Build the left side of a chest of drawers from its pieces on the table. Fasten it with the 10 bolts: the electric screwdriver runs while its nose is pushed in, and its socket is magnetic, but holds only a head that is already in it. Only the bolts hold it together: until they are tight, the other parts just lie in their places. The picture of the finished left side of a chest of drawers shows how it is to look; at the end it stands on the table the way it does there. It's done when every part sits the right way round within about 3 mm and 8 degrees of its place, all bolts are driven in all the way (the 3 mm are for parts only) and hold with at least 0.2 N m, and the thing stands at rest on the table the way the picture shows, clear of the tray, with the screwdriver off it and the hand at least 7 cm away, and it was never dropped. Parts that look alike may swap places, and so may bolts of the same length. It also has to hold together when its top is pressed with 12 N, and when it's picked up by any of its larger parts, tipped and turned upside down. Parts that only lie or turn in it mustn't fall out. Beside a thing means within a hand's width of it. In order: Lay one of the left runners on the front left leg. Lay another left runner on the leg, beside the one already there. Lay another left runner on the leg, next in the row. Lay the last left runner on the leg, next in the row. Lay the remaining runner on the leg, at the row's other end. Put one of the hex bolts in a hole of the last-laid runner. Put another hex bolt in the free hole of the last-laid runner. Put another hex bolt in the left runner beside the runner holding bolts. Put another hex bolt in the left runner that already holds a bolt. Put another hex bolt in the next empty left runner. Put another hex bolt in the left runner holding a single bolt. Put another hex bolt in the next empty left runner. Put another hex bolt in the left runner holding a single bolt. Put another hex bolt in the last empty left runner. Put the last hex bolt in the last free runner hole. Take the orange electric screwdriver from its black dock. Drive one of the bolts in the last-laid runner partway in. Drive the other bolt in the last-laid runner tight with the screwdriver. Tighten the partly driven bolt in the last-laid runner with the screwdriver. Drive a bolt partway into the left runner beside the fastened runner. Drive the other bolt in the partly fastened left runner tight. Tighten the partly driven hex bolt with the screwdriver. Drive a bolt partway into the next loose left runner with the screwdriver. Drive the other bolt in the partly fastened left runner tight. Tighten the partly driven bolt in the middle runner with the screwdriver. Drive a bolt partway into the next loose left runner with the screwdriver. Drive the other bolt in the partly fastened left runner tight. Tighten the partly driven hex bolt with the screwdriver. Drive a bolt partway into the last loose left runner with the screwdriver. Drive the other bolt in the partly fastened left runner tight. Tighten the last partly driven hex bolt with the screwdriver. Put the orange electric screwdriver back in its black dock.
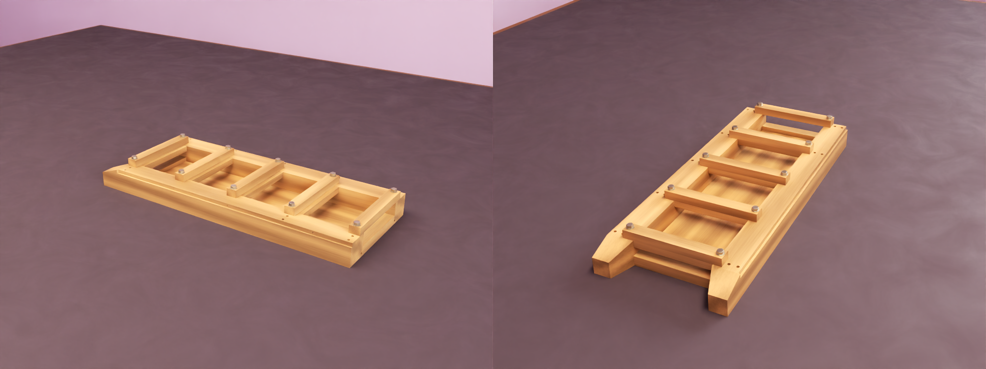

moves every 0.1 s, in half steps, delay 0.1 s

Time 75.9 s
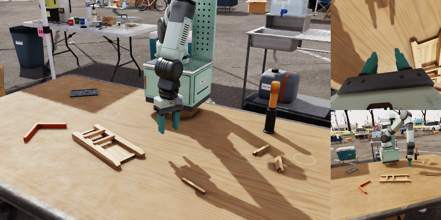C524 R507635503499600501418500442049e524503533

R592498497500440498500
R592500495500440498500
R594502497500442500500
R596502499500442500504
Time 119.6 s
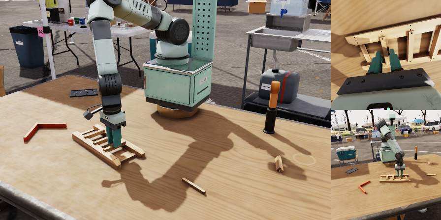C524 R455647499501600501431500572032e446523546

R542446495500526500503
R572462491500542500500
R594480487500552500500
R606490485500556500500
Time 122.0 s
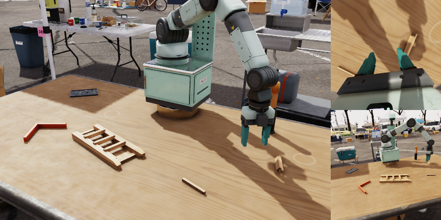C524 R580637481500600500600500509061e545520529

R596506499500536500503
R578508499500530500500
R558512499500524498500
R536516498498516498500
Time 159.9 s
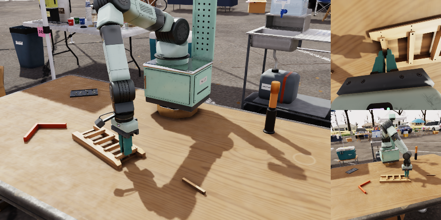C524 R467650487500600501430500571011e455527536

hold
hold
hold
R500500500
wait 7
R500490500500500500503
R500474500
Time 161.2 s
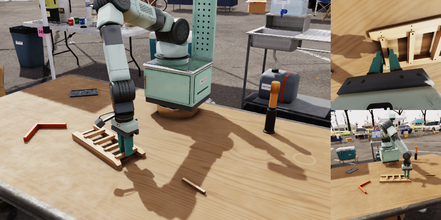C524 R467650487500600501430500571022e455527536

R508458492500506500513
R520446478500518500500
R538452465500534500505
R559468455500548500500
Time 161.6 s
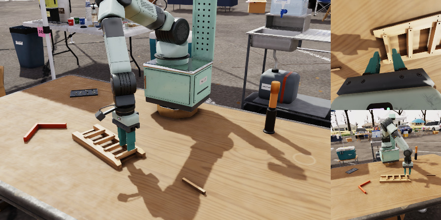C524 R469641485500600501435500576036e457521538

R573484451500556500504
R575490449500560500500
R571492449500560500504
R569494451500558500500
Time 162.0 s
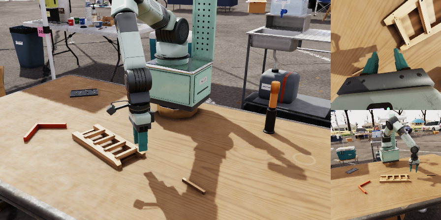C524 R483637475500600501470500595045e469520530

R571494451500558500504
R573498453500558500500
R573502455500558500505
R571504455500558502500
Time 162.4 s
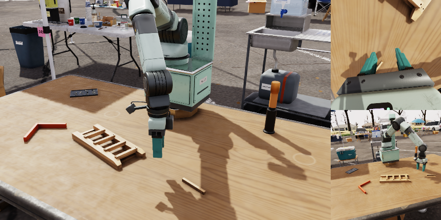C524 R498635464500600501513499599053e483522523

R573508451500558502503
R571510449500554500500
R561510455498546500503
R550512465498540500500
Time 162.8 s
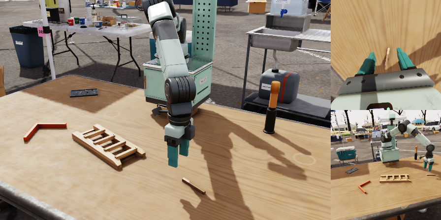C524 R514637454500600501553499585061e498529517

R534516474500530500500
R520520484500516500500
R512516492
R504508498498502500500
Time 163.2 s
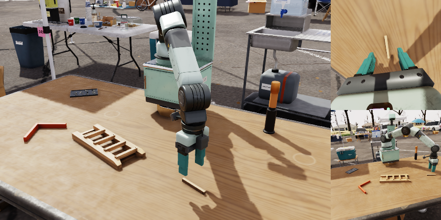C524 R522640448500600501571499571064e506537514

R500502500
hold
hold
hold
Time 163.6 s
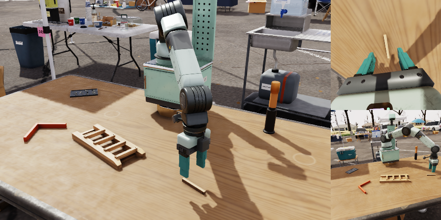C524 R523641448500600500572500570064e506537514

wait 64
R500500500500500500489
R506508504
R518520512500502500476
R526534518500504500500
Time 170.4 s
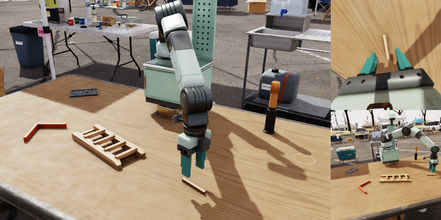C524 R524642448500600500572500570046e506537514

R528542518500504500500
R524544516
R512532508500502500500
R504522502
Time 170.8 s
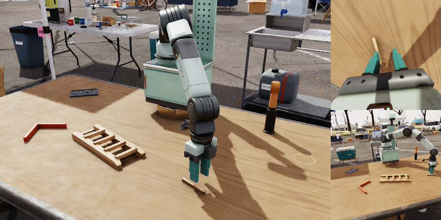C524 R529651452500600501573500568038e510541513

hold
R500500500500500500503
hold
R500500500
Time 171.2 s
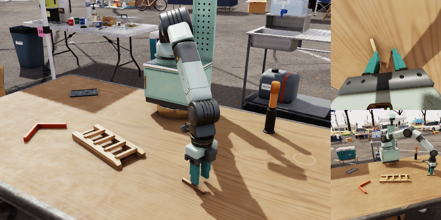C524 R529653452500600501574500568039e510542512

R500500500500500500496
hold
hold
hold
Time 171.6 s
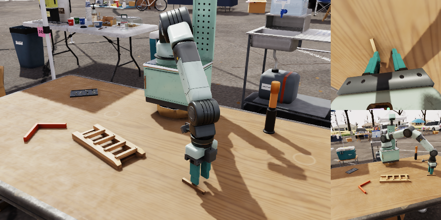C524 R529653452500600501574500568036e510542512

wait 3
R500506500
R500512500
R500512500
R500508500
R502508502
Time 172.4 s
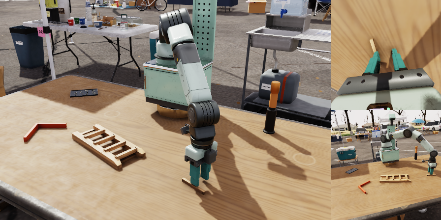C524 R529654452500600500574500568036e511543512

R506506506
R508506508
R510506510
R512508510
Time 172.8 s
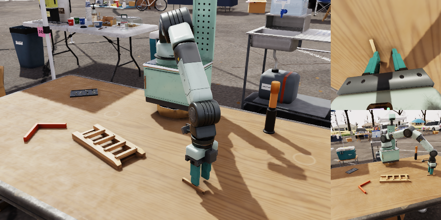C524 R529654452499600500574501567037e511543512

R512508510
R512498510
R508486508
R484482484
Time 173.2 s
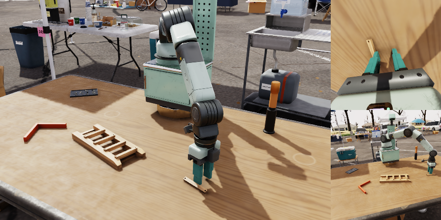C524 R532654455499600500574500568036e512541513

R455488459
R458494463
R484498486
hold
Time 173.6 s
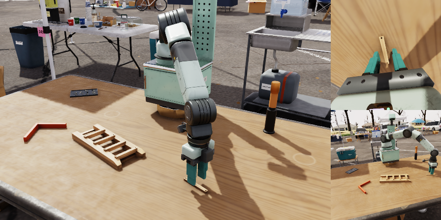C524 R526651449500600501574500568036e509544512

hold
Re508498500
hold
hold
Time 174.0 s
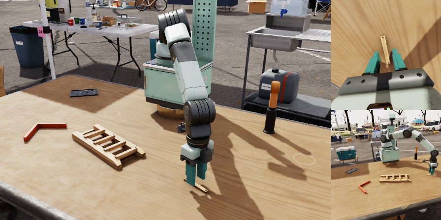C524 R526651449500600501574500568036e509544512

hold
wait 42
R502500502
R508504506
R514506512
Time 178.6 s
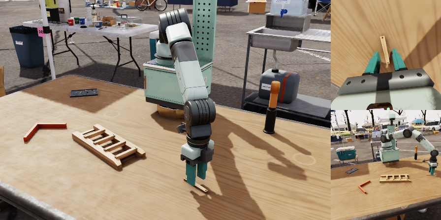C524 R526651449500600501574500568036e510543512

R520508518
R522508520
R516508516
R510506512
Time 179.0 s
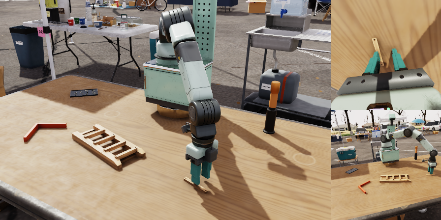C524 R530653453500600501574500568036e512542512

R506502506
hold
hold
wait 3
R500504500
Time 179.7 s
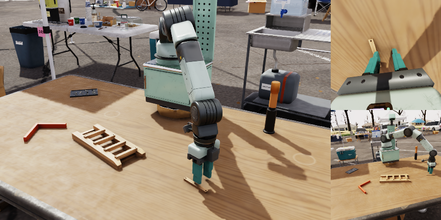C524 R531654454500600501574500568036e513541513

R498510500
R498512500
R500510500
R502508502
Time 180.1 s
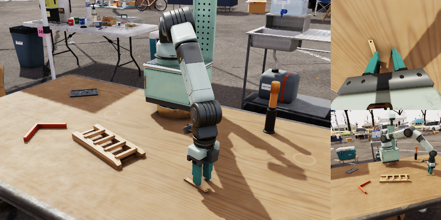C524 R531655454500600500574500568036e513542512

R506506504
R508504506
R510504508
R512508510502498498500
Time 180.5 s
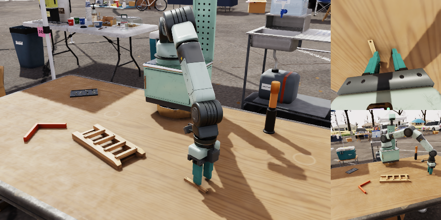C524 R531655455499600500574501567037e513542513

R512510510
R514500512
R512486512
R504484502
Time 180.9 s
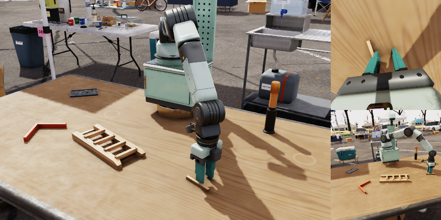C524 R534654457500600500573500568036e514541513

R490496490
R486502488
hold
hold
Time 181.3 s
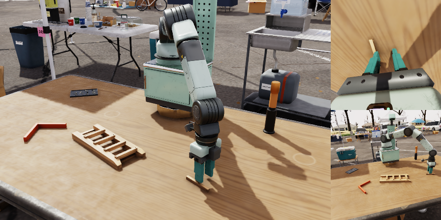C524 R532653455500600501573500568036e513540513

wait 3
R500502500
R500506500
R500508500
R500508500
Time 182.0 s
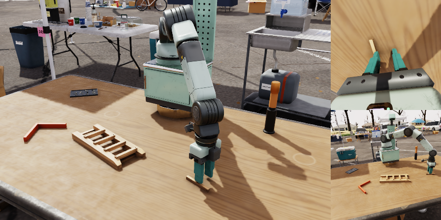C524 R532654455500600501573500568036e513541513

R502508502
R504506504
R508504506
R510504510
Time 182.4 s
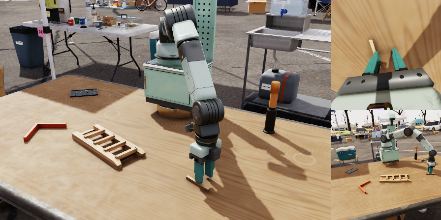C524 R533654456499600500573500568037e514540513

R510506510
R508508508
R508500508
R512488510
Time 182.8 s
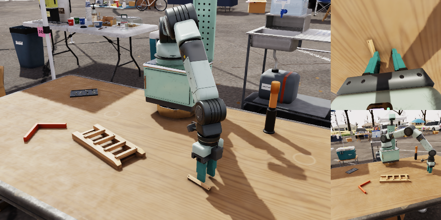C524 R535655458500600501573500568036e515540513

R496482496
R464486468
R455492459
R474496478
